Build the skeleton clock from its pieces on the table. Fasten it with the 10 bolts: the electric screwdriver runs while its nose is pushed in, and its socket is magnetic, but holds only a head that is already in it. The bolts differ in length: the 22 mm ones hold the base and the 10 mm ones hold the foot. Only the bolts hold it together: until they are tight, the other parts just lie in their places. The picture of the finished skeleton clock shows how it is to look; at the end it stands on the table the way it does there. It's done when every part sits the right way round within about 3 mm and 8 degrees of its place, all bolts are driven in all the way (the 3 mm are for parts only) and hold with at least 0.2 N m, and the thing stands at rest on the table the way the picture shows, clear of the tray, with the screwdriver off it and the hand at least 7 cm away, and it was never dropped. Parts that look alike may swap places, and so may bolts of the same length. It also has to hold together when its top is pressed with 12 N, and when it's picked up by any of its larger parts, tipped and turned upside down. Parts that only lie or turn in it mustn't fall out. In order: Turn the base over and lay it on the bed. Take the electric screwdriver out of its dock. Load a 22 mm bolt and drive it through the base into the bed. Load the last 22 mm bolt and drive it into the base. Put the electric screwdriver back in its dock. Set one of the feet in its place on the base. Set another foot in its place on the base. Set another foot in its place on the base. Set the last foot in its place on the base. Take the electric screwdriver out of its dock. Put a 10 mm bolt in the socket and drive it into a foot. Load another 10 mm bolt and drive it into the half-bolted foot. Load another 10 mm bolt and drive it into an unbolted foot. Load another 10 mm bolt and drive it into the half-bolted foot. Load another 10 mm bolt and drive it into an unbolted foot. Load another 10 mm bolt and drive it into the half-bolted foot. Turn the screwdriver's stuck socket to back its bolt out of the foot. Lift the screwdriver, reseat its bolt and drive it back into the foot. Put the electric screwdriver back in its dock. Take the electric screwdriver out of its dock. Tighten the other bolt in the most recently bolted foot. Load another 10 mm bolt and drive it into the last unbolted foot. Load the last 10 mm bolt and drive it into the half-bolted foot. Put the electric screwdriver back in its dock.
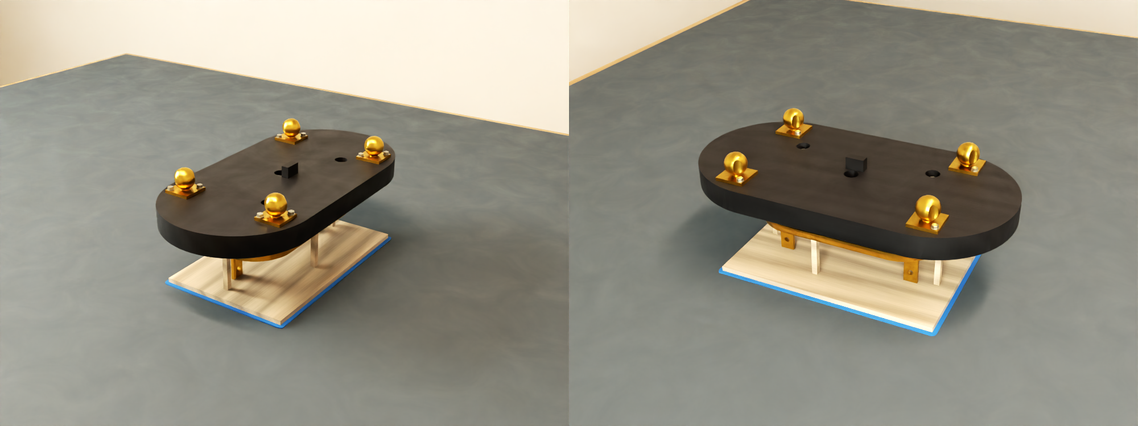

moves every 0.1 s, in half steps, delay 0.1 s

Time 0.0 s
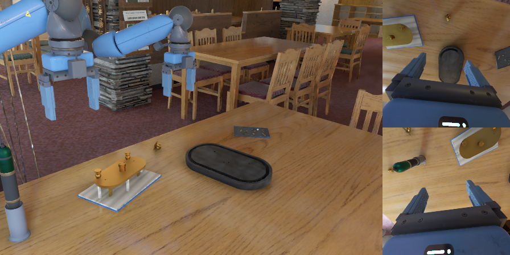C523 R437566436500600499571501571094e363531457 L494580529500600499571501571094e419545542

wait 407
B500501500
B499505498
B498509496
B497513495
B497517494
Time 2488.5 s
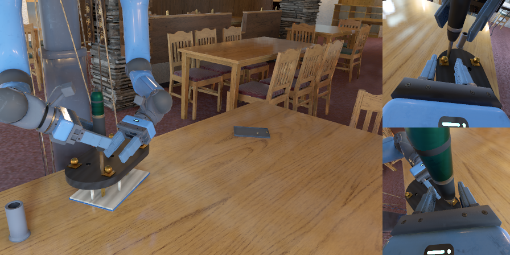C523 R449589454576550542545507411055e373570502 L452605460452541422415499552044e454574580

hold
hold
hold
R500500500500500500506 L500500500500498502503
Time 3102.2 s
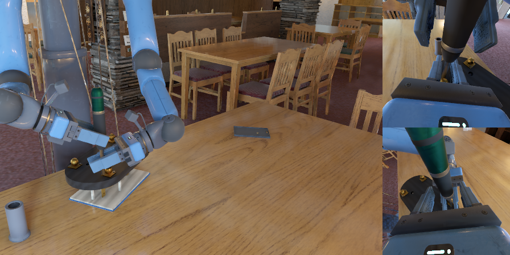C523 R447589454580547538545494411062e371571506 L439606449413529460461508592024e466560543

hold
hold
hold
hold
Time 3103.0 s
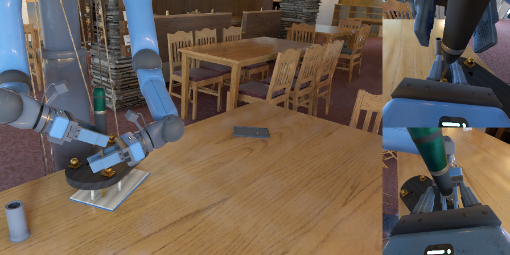C523 R447589454580547538545494411062e371571506 L439606450413529460461508592024e466560543

hold
hold
hold
hold
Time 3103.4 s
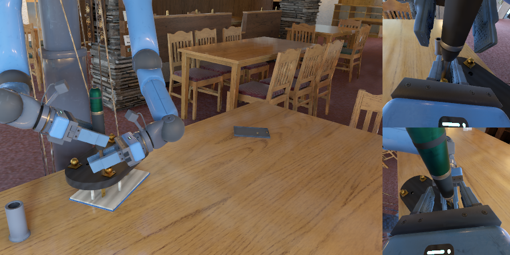C523 R447589454580547538545494411062e371571506 L439606450413529460461508592024e466560543

hold
hold
hold
hold
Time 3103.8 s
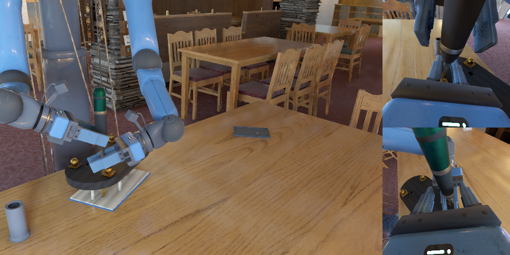C523 R447589454580547538545494411062e371571506 L439606450413529460461508592024e466560543

hold
hold
hold
hold
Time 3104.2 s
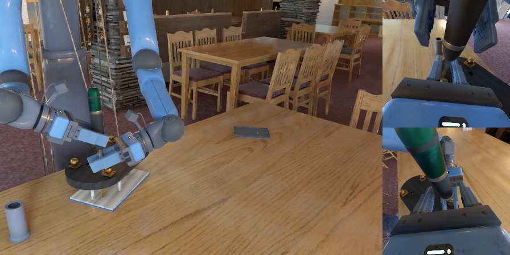C523 R447589454580547538545494411062e371571506 L439606450413529460461508592024e466560543

hold
hold
hold
hold
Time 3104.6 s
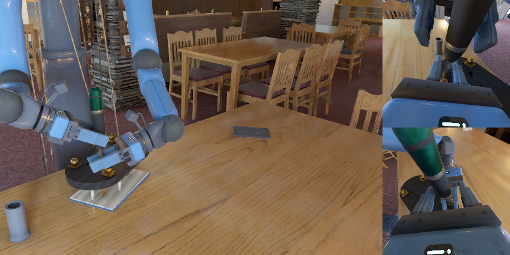C523 R447589454580547538545494411062e371571506 L439606450413529460461508592024e466560543

hold
L500498500500500502503
L500498498499500504500
L500498498498500502476
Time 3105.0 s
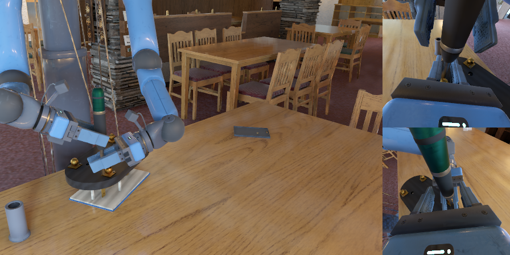C523 R447589454580547538545494411062e371571506 L439606449413529460461507592024e466560543

hold
hold
hold
hold
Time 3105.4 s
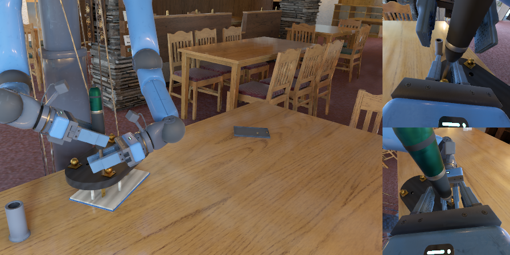C523 R447589454580547538545494411062e371571506 L439606449413528460460508592026e467560542

hold
hold
hold
hold
hold
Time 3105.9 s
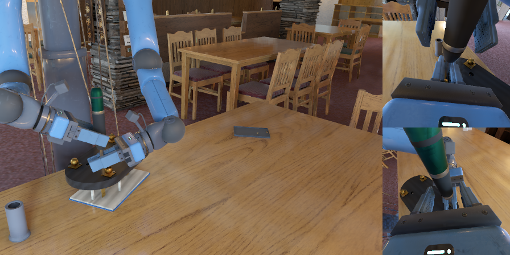C523 R447589454580547538545494411062e371571506 L439606449413528460460508592014e467560542

L500500500500496502500
L500498498500488502500
L501498496500482500500
L502498498500480500500
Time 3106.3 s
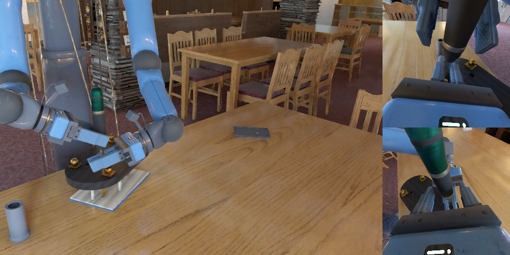C523 R448589454580547538545494411062e371571506 L439606449415527455455508589014e466561545

L502500498500480502500
L502500498500482502500
L502500498502482502500
L502500498502480500500
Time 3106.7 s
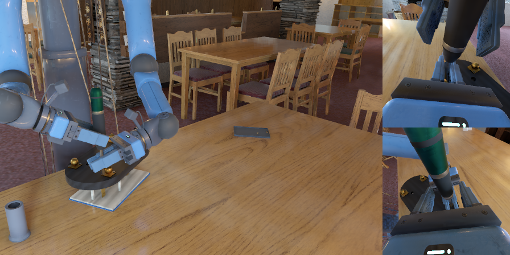C523 R447589454580547538545494411062e371571506 L440606448423527443442507581014e463566553

L502500498500480500500
L502498498500482502500
L502498498500482502500
L502500498500480502500
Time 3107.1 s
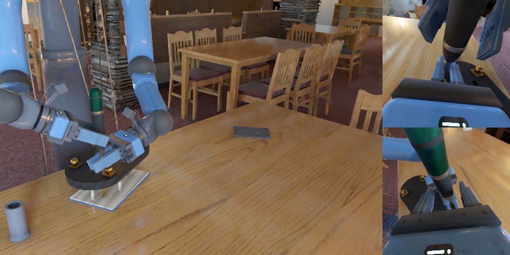C523 R448589454580547538545494411062e371571506 L441606447431527432431507572014e460569559

L502500498500480500500
L502500498500482500500
L502500498500482502500
L504500497500480502500
